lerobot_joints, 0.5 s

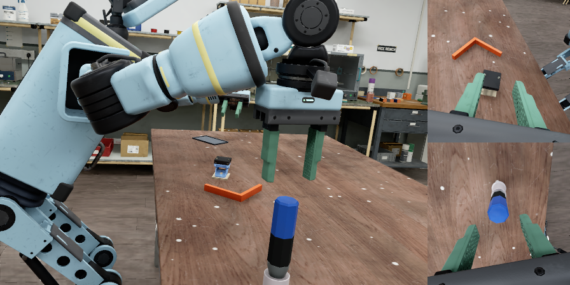R joints 116 97 -58 70 -99 115 -117, 298 -743 261, 0 0 -100, -100 1 0, 57. L joints 97 22 -47 68 -63 100 -72, 542 68 204, -45 -74 -50, -85 52 0, 40. Torso joints 353. Base. Camera 6 -1199 422, 35 91 -23, 94 -34 7
{"right_j1.pos": 116.3, "right_j2.pos": 96.5, "right_j3.pos": -58.4, "right_j4.pos": 70.3, "right_j5.pos": -99.1, "right_j6.pos": 115.5, "right_j7.pos": -116.9, "right_grip.pos": 51, "left_j1.pos": 97.3, "left_j2.pos": 21.8, "left_j3.pos": -46.7, "left_j4.pos": 68.2, "left_j5.pos": -63.3, "left_j6.pos": 99.6, "left_j7.pos": -72.0, "left_grip.pos": 36, "t1.pos": 353.3, "forward.pos": 0.0, "left.pos": 0.0, "turn_left.pos": 0.0}

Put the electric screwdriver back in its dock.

{"done": true}
